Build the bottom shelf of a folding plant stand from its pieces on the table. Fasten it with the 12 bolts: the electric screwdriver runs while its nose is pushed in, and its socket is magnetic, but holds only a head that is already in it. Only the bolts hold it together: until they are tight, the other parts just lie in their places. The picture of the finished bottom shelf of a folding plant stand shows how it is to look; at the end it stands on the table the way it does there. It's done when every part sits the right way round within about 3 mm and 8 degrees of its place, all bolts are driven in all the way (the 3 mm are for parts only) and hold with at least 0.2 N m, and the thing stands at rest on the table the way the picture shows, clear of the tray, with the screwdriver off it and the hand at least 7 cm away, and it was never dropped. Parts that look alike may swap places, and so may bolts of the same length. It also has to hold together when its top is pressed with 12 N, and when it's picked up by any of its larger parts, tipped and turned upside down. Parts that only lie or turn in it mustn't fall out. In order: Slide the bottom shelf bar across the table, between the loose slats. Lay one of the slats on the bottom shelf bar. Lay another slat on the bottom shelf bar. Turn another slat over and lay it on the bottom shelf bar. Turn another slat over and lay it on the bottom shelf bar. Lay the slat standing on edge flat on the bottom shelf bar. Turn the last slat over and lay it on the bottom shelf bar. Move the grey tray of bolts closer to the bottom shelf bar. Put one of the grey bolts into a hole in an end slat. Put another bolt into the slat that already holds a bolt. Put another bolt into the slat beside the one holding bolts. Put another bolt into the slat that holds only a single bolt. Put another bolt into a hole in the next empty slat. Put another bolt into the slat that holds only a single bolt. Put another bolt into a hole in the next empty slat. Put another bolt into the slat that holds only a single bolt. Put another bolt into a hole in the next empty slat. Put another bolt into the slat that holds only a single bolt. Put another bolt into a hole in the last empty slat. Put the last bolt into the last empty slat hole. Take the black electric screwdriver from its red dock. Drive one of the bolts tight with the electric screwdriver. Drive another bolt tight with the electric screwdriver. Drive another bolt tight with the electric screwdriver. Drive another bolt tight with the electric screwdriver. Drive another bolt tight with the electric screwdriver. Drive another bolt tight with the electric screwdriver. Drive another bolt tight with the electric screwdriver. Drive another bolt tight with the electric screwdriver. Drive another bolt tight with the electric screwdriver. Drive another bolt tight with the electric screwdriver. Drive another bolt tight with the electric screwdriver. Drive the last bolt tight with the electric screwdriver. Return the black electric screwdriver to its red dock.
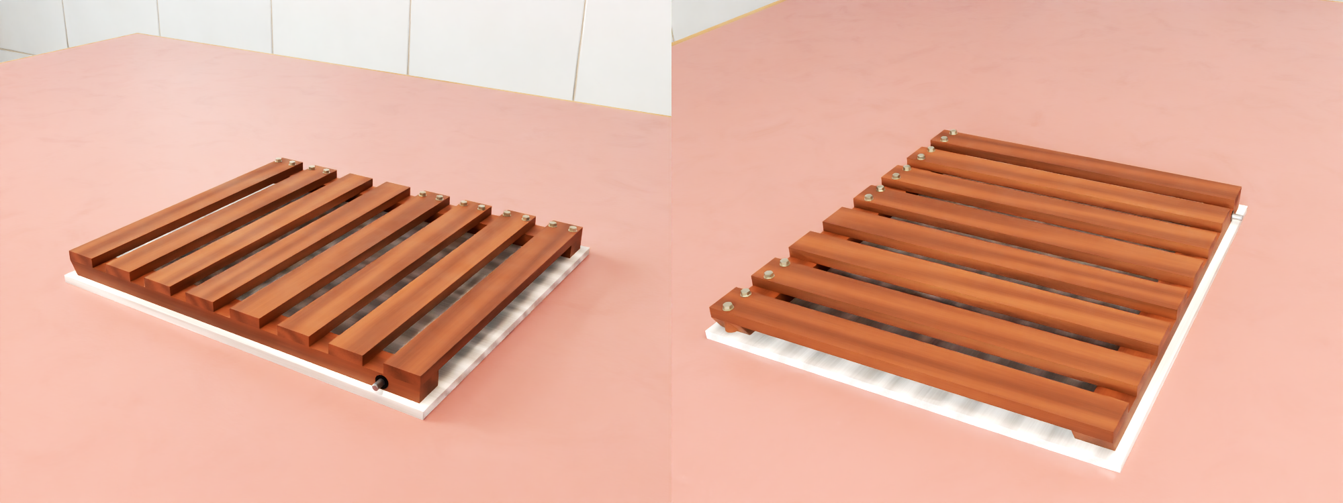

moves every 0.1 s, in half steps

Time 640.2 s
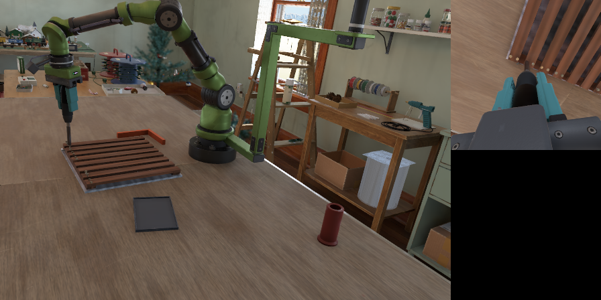C521 R387578518505599511591500458031e459502518

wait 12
R501498501
R501500501
R501502501
R500504500
R500504500
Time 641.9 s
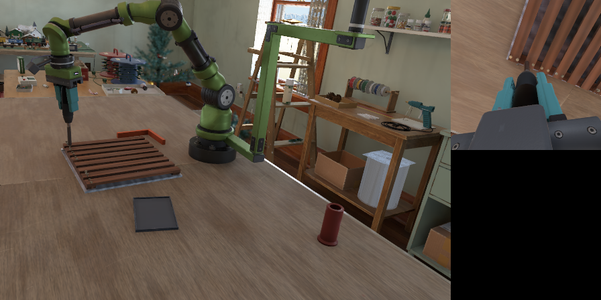C521 R387578518505599511591500458031e460502518

R499502501
hold
hold
hold
hold
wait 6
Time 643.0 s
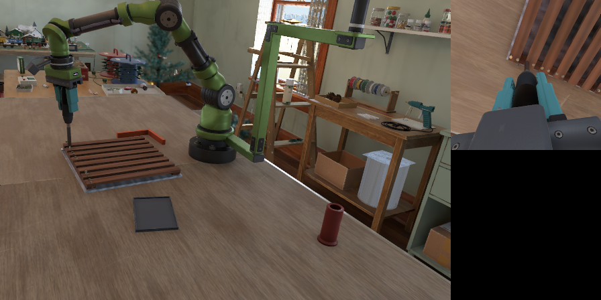C521 R387579518505599510591500458031e459502518

R500500500
R500504500
R500506500
R500508500
R501508501
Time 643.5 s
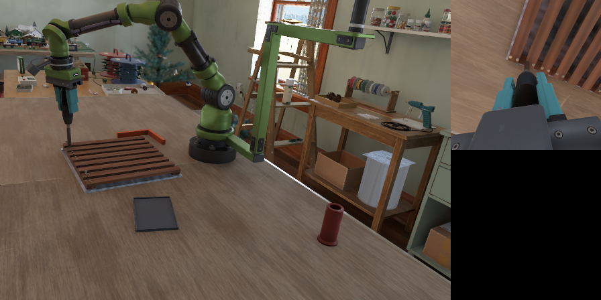C521 R387579518505599510591500458031e459502518

R501510501
hold
hold
hold
hold
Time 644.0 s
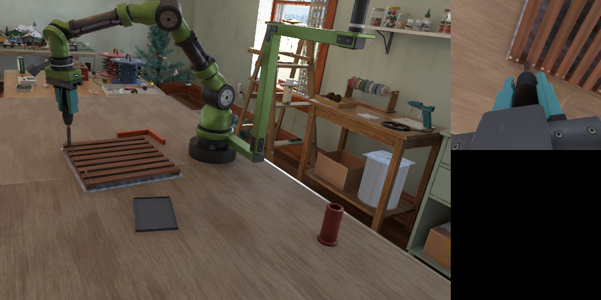C521 R387580518505599510591500458031e459502518

hold
hold
R500508500
hold
R500510500
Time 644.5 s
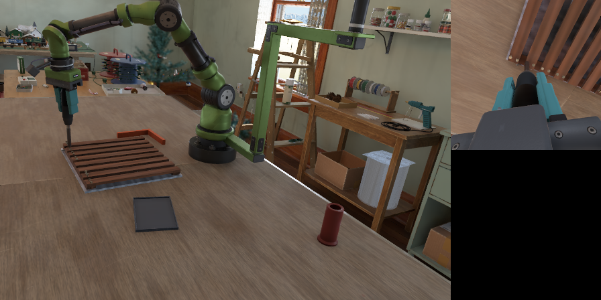C521 R387580518505599510591500458031e459502517

R501510501
hold
R501508501
hold
hold
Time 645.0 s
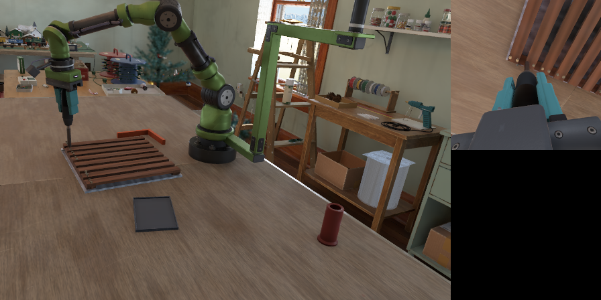C521 R387580518505599510591500458031e459502517

R500510500
hold
hold
hold
hold
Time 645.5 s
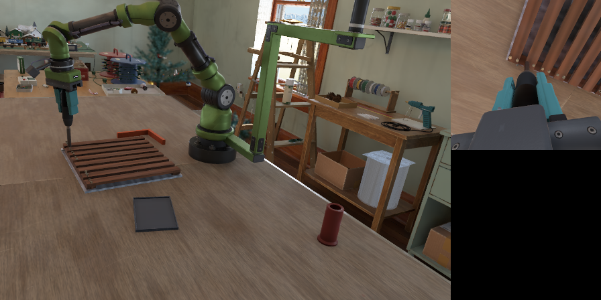C521 R387581518505599510591500458031e459502517

hold
R501508501
hold
hold
R500508500
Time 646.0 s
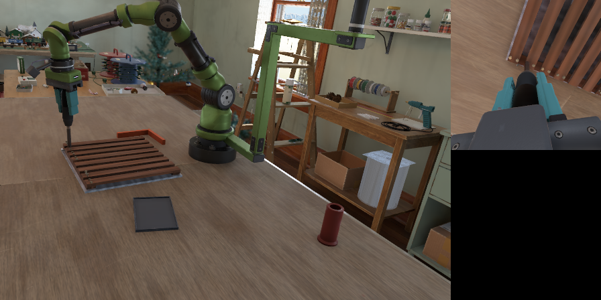C521 R387581518505599510591500458031e459502517

hold
hold
R501510501
hold
hold
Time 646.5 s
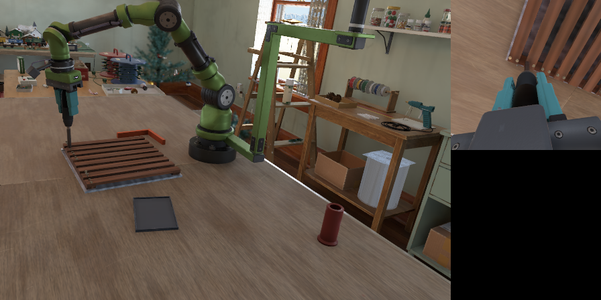C521 R387581518505599510591500458031e459502517

hold
hold
hold
hold
hold
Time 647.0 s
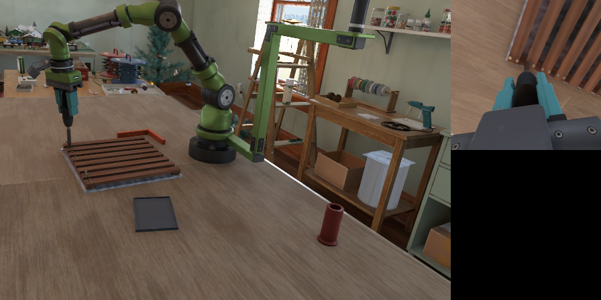C521 R387581518505599510591500458031e459502517

R500510500
hold
hold
hold
hold
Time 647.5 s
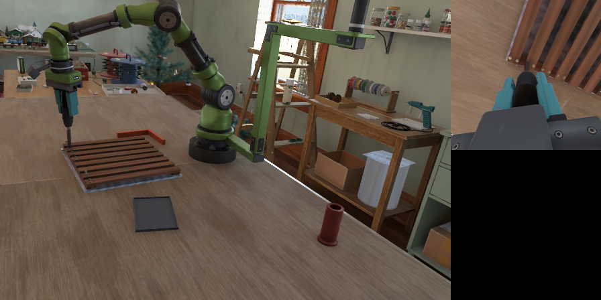C521 R387581518505599510591500458031e459503517

hold
hold
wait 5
R500502500501496501500
R501494499501494501500
R501490499
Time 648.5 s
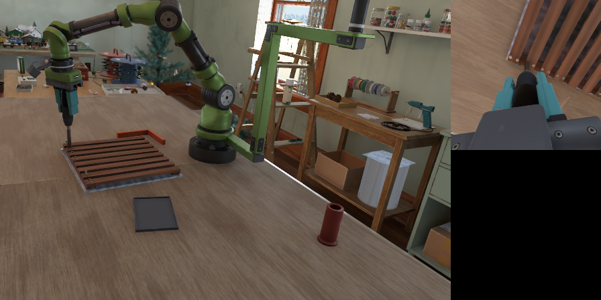C521 R387580518504599511592500460031e459502517

R499486501
R495480507501504499500
R491482514499506499500
R489492518
R488496519
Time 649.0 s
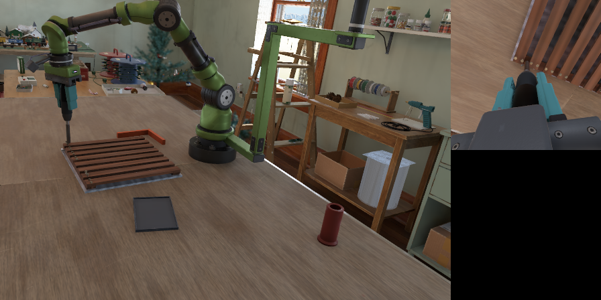C521 R385577521505599510591500458031e458502519

R489500515
R494500511
R497500506
hold
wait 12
R499498499
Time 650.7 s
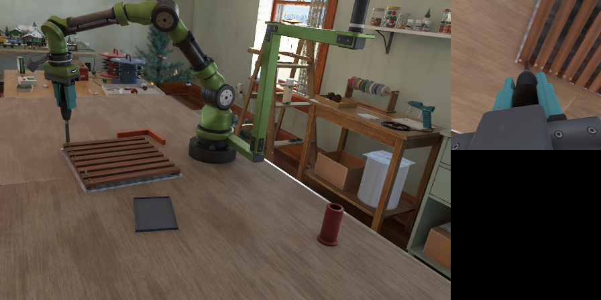C521 R384578523505599510591500458031e457503519

R499500499
R500504500
R500506500
R500504500
R503502500
